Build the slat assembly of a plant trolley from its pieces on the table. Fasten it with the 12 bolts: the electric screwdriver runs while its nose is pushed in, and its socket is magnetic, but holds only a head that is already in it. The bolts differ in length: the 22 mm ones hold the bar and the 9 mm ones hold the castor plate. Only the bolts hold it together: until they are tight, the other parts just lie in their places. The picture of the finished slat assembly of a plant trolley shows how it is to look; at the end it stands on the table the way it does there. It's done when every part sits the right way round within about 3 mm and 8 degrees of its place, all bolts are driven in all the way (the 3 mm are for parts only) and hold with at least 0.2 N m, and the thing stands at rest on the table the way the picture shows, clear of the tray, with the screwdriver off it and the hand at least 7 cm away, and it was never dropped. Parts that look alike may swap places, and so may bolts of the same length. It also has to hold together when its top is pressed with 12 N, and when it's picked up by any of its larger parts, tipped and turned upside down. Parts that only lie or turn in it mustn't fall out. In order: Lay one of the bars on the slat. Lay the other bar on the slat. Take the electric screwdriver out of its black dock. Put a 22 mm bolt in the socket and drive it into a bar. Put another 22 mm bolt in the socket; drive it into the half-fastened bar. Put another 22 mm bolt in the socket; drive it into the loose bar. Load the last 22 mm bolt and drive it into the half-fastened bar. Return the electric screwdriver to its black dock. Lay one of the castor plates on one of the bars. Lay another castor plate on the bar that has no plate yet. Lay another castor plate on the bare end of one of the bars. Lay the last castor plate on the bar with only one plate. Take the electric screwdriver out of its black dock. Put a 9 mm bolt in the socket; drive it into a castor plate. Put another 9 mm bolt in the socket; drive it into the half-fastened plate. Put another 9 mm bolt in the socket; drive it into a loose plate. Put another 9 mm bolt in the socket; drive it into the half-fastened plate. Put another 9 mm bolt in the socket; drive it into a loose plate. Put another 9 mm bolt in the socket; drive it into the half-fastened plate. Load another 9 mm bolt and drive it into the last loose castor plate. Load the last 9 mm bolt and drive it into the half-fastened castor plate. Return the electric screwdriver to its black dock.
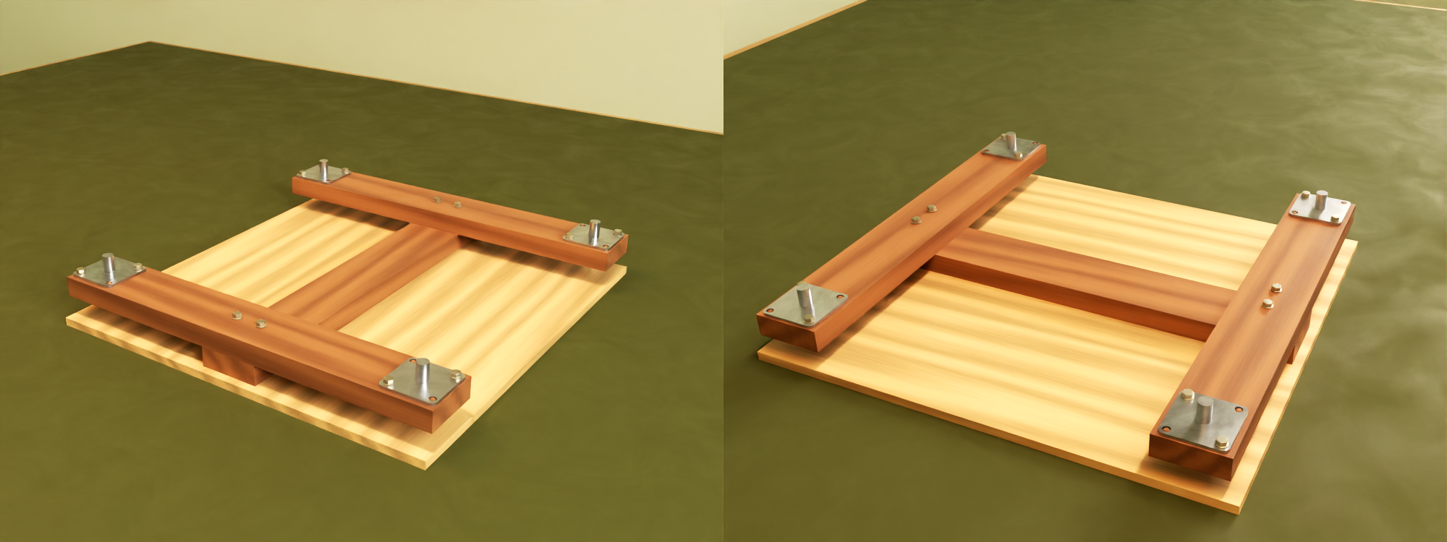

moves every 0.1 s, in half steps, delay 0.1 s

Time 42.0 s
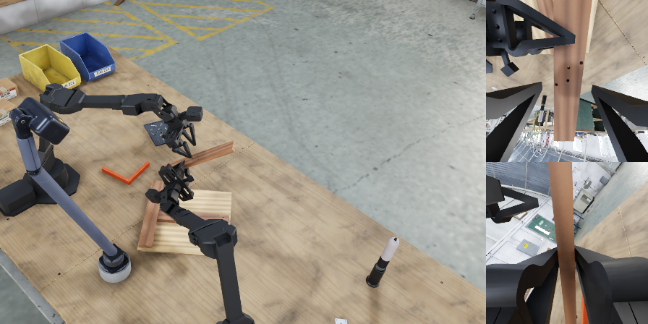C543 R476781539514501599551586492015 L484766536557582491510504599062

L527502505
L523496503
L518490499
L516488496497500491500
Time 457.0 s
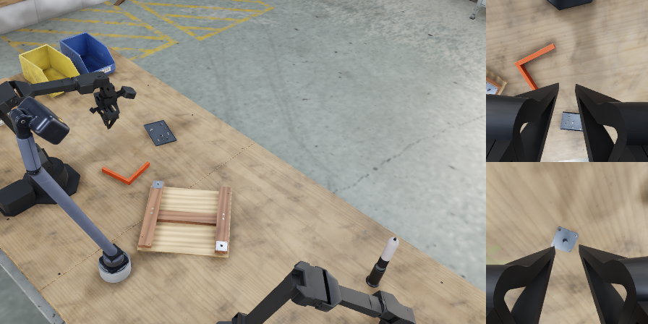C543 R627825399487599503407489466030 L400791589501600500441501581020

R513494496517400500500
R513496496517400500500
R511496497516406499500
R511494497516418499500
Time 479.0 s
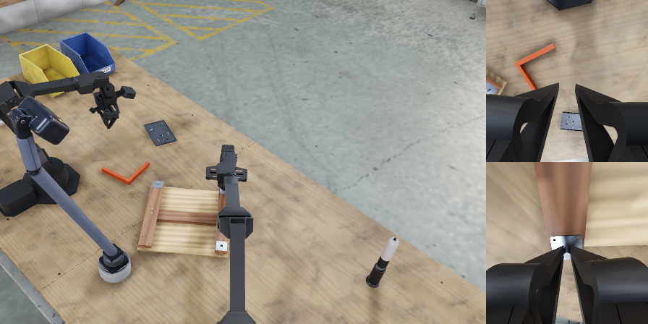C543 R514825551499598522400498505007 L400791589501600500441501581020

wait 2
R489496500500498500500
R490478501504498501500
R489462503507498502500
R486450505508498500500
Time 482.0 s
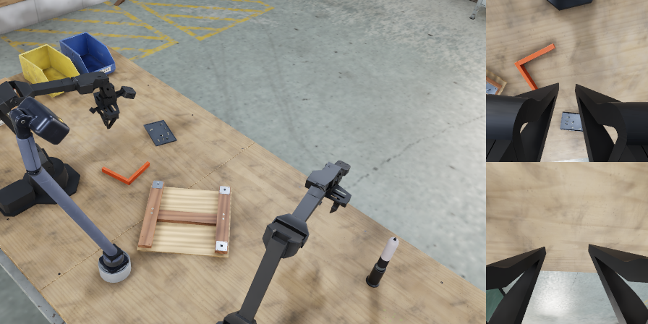C543 R600796509511598516423498564054 L400791589502600500441501581020

R582450371506530494500
R575454370506530494500
R568460368506530494500
R563466364506530494500
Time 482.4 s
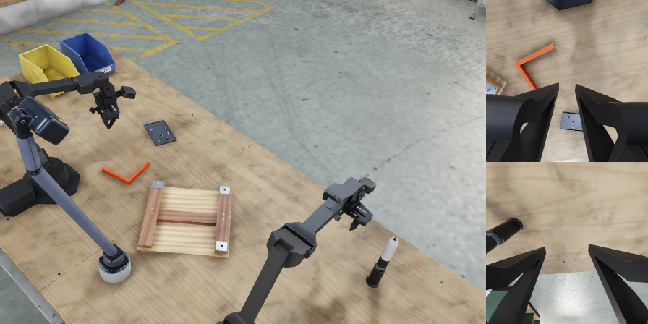C543 R615793487513598513436498577054 L400791589502600500441501581020

R556472360504532496500
R554478357503532497500
R548484354501532499500
R540492351501532499500
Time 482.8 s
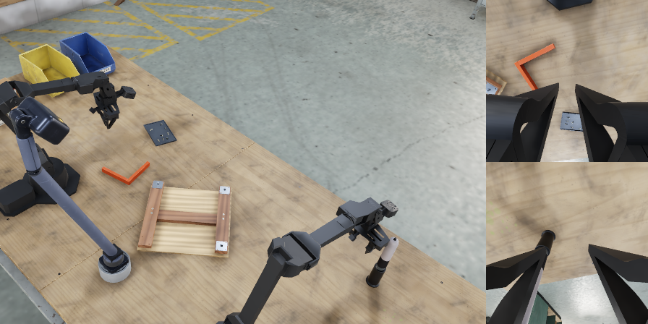C543 R625793465514598510451498587054 L400791589502600500441501581020

R530496349501532499500
R517496350501534499500
R507496354500534500500
R501500357500534500500
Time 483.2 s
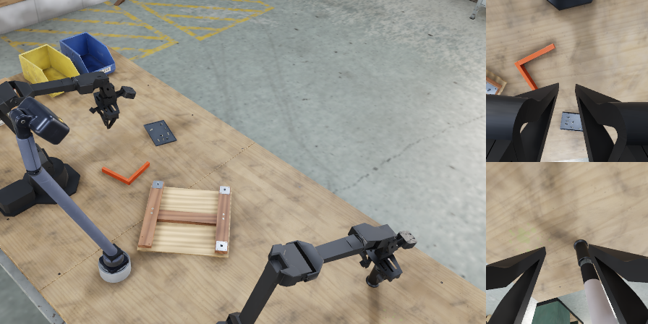C543 R629797441513599506468498595054 L400791589502600500441501581020

R494504361500534500500
R486508361500536500500
R474508361500536500500
R464510359500536500500
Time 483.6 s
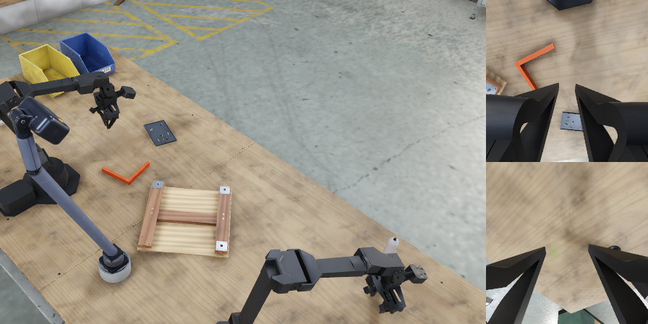C543 R628801421510599503484499599054 L400791589502600500441501581020

R453512359499538501500
R445514362500538503500
R435518369500538503500
R426520374501540501500
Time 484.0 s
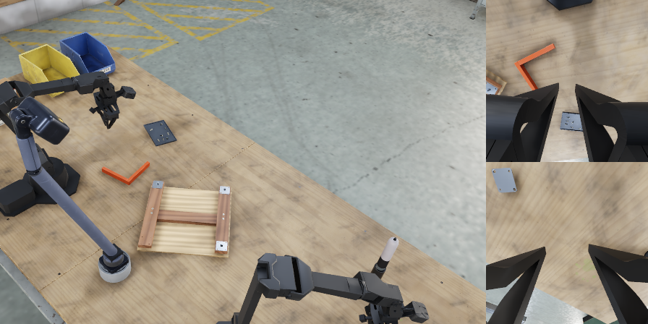C543 R620806396506600500508499600054 L400791589502600500441501581020

R417524385501538501500
R414526399501536501500
R421534418501532501500
R432542438500526503500
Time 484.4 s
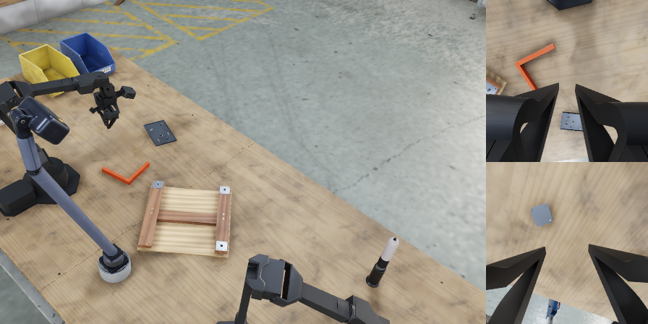C543 R607813378502600500529499596054 L400791589502600500441501581020

R450546457501518501500
R469542474500510500500
R486534486
R494526494
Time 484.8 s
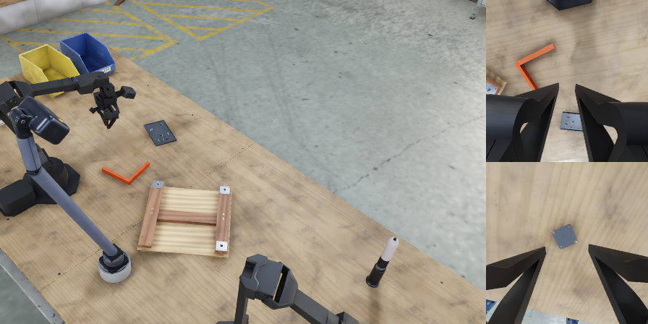C543 R599820371500600501538499592054 L400791589502600500441501581020

R499516496
hold
hold
hold
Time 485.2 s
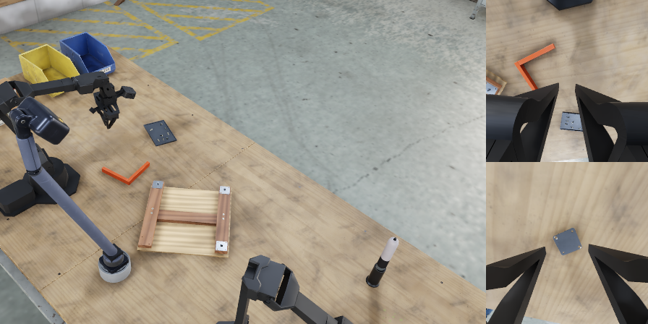C543 R598824371500600501539499592054 L400791589502600500441501581020

hold
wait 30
R503500500499496499500
R503504503499488499500
R503512503500474497500
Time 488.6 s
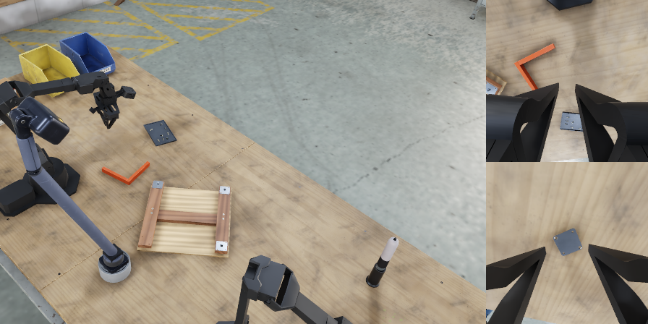C543 R598824371500600501538500592054 L400791589502600500441501581020

R506520503500460497500
R506526503499454496500
R506532503499454496500
R506530503499464496500
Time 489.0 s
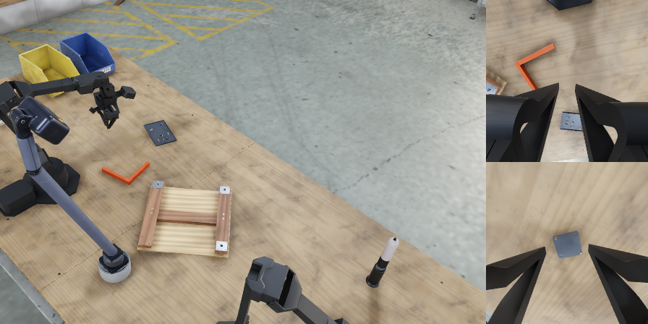C543 R598828371500600500515499599054 L400791589502600500441501581020

R506526503499474499500
R503520503
R503512503499492499460
R503506503500496497460
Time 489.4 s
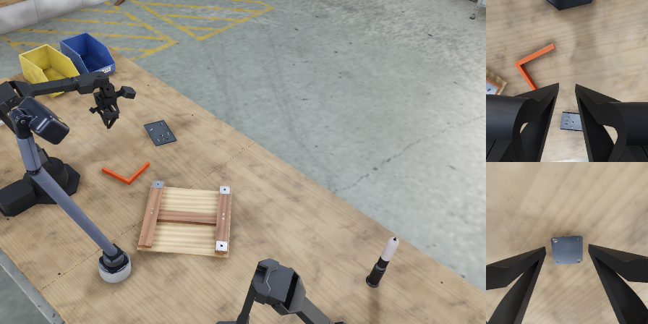C543 R598832371500600500504500600048 L400791589502600500441501581020

R504502501500498497460
R504500501500498497461
hold
hold
hold
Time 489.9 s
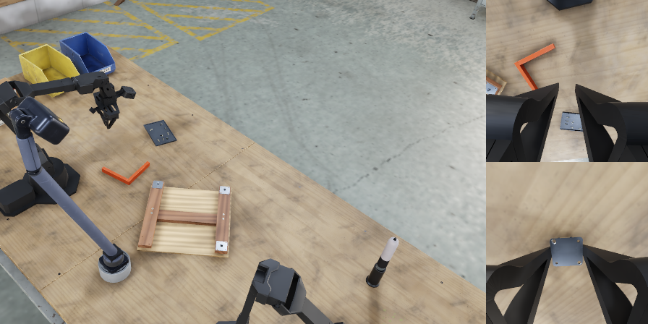C543 R598833371501600500504500600037 L400791589502600500441501581020

R506496500
R507492496499502496500
hold
R507490496
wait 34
R509488495 L506490503501500496533
R511480495497502494500 L517488500502502493500
R513470493 L534486498500506489500
R513454493499502493500 L561482491500508483500
R516438496 L588476485500512475500
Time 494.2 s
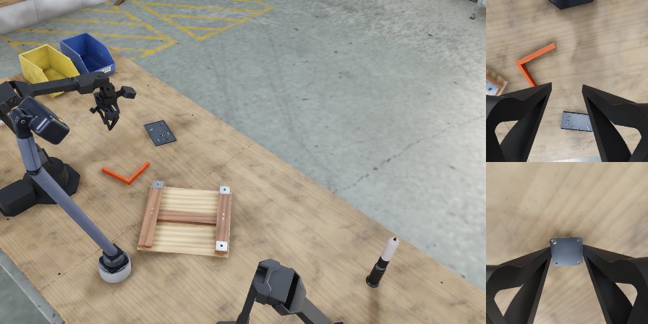C543 R598832371500600500504500600037 L401791589503600499441502581043

R517424506500498492500 L614472477499514467500
R518418522503496492500 L632468470496514462500
R523422550510494493500 L642462463494514459500
R527434580517492497500 L645458455492514457500
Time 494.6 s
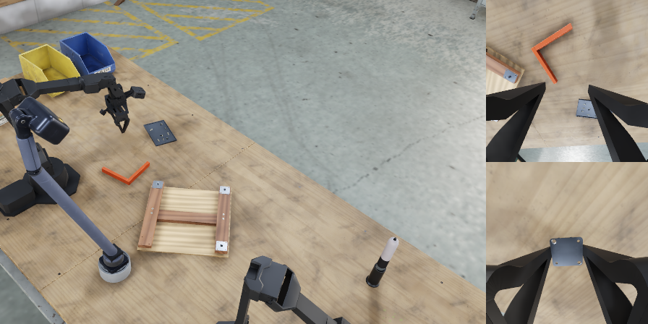C543 R599823372501600502504498600037 L418789585518598496449513585054

R528458609527490502500 L642456446491514459500
R524476632532488505500 L640454440491514459500
R518486646537488506500 L640452435488512459500
R513492657538488511500 L639450430487512460500
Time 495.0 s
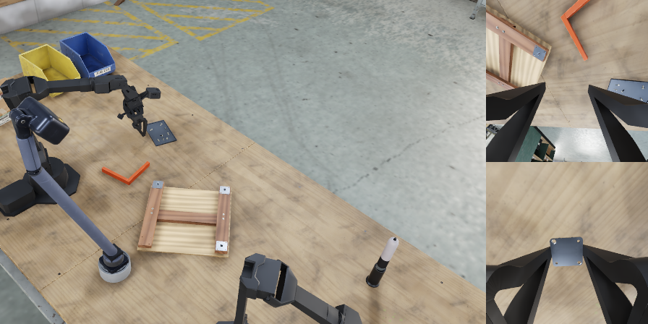C543 R601819389497599516498484599037 L439785576537592489459527587054

R507490660539488512500 L632448420485510462500
R498488663541486514500 L625444413485510462500
R491484661539486515500 L622440408482510461500
R481480659539486515500 L619438405481508463500
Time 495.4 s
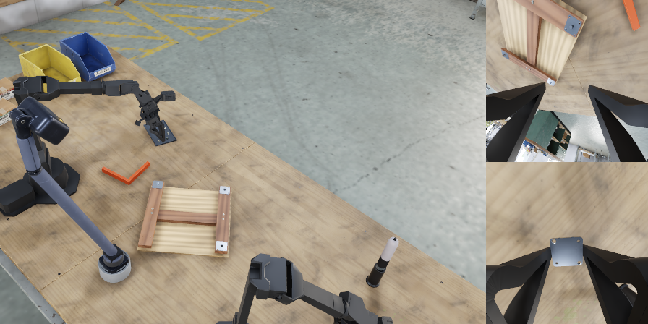C543 R600819411488593534494465594037 L457780566550584480469539587054

R470474656538486516500 L616436405481508463500
R460470655538486519500 L611436399479506464500
R455466652538484522500 L602438393477506464500
R450462650538484522500 L594440390475506466500
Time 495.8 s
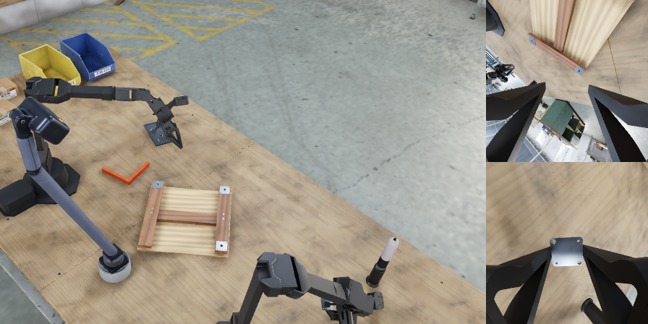C543 R595817436475583550492446584037 L474774551562572470481552583054

R442456647538484525500 L584442391475504468500
R435452643536484526500 L574444398479504473500
R428448639535484528500 L561450413482502478500
R427444634536484529500 L548456432486502483500
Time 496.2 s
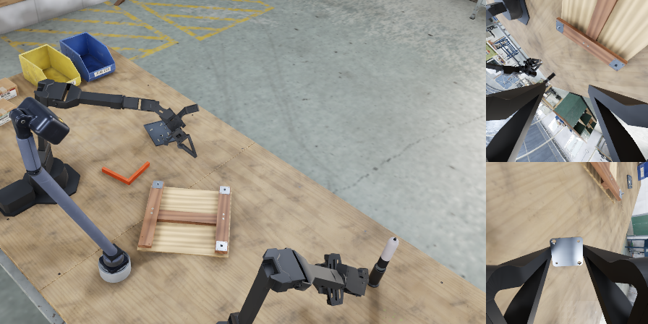C543 R585813458459567562494430572037 L488769535571558460491564576053

R423442630535484530500 L535466455490500487500
R418442626535484533500 L523472475
R410440620533484535500 L514474486
R402438614532484536500 L507472493
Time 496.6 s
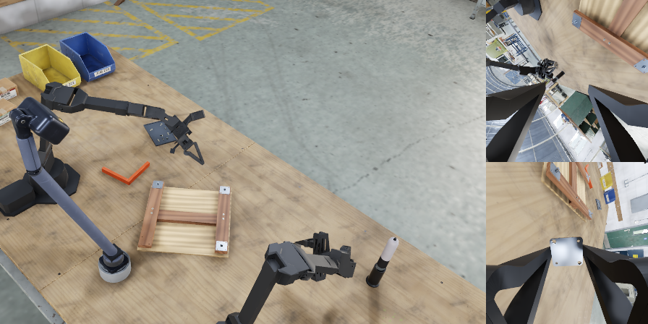C543 R572806478443547567502419558037 L493768526573553456495568573053

R399434608532484536500 L503466497
R396430603532484539500 L500464500500500492500
R393428597530482540500 L499464501
R388428591529482542500
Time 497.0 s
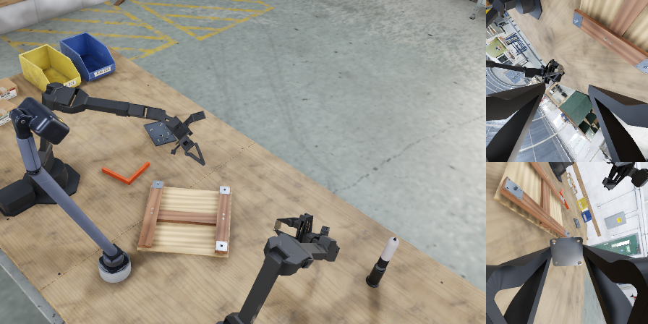C543 R554797497428520566517412544037 L494768526573552456495569573053

R380428585529482544500
R371426580526482547500
R366424571525482549500
R363422560523482550500
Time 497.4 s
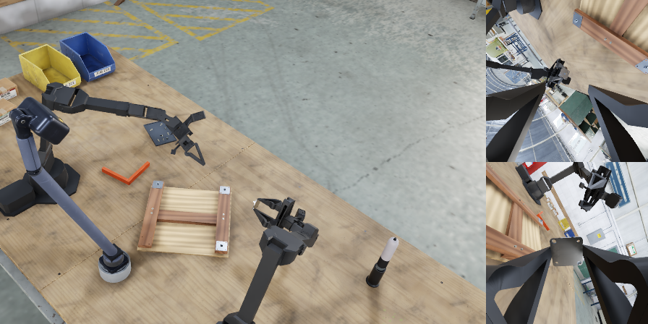C543 R534788510420493560535413536037 L494768526573552456495568573053

R363426548523484553500
R366430540522484554500
R375438529519486551500
R391446519516488546500
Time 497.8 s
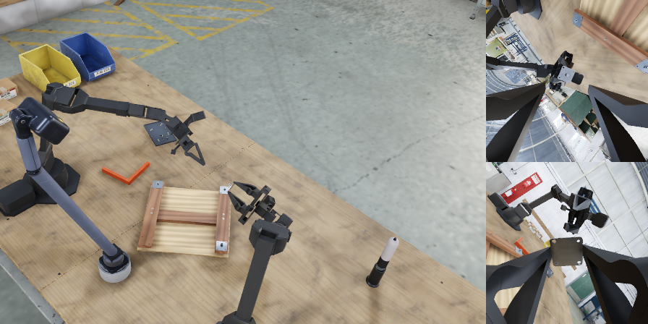C543 R512780517421464550555423532037 L494768526573552456495568573053

R414456511512492536500
R440466507509496527500
R467472504508498517500
R487476504
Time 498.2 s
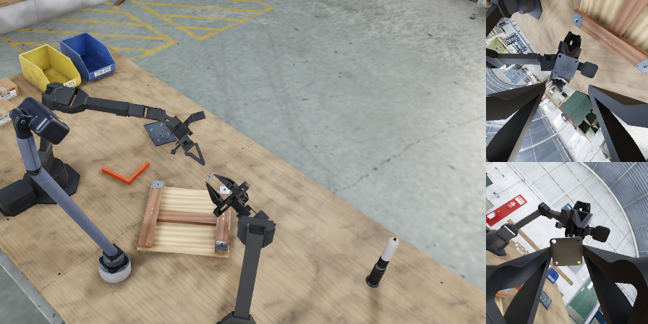C543 R498776519426449545566433533037 L494768526573552456495568573053

hold
hold
hold
hold
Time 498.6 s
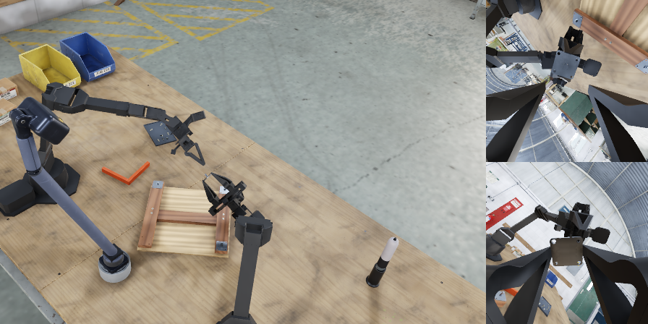C543 R497775519428446544569435532037 L494768526573552456495568573053

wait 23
L496466499500500492466
R501478499 L493466496
R503474497507500502500 L490468490499500493500
L489472486
L489474480499500493500
